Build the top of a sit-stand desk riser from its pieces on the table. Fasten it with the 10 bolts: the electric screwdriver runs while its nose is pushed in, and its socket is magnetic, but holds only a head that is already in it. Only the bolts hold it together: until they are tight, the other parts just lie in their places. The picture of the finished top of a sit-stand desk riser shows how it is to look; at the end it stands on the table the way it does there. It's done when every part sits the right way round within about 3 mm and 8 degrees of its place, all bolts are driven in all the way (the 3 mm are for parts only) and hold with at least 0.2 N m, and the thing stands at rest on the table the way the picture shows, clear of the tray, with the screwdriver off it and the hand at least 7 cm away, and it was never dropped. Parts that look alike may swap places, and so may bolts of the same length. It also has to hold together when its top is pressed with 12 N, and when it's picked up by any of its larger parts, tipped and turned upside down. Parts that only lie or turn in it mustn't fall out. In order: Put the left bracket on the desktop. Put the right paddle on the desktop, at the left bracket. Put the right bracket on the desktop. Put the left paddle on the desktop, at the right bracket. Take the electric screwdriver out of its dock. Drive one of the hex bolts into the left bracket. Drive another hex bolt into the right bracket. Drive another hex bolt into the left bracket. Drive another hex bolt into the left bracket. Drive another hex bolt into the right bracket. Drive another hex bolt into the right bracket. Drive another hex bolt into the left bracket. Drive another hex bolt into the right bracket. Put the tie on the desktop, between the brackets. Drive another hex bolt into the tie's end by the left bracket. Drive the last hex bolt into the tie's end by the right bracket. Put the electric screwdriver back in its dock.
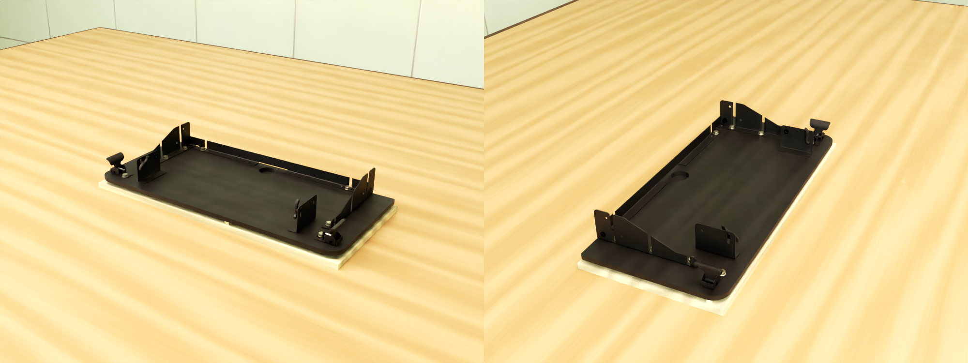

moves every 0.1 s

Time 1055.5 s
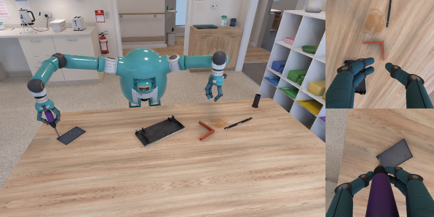C533 R341667473497600508587499550024t500479644i512519645m488521646e337602545 L573639495500600500553500415024t500521645i512480647m488480647e593607561

R526502483515489516500
R527502485514489516500
R527506488513488516500
R526509490512488516500
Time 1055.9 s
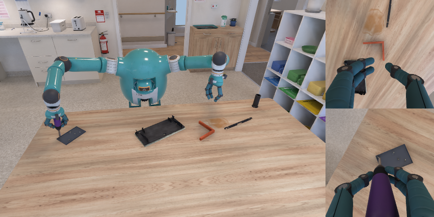C533 R352669467470592525576507565024t500479644i512519645m488521646e352600526 L573639495500600500553500415024t500521645i512480647m488480647e593607561

R526511493511489516500
R527513495511489517500t500527487e536505471
R526514497510489518500
R526516499509489518500
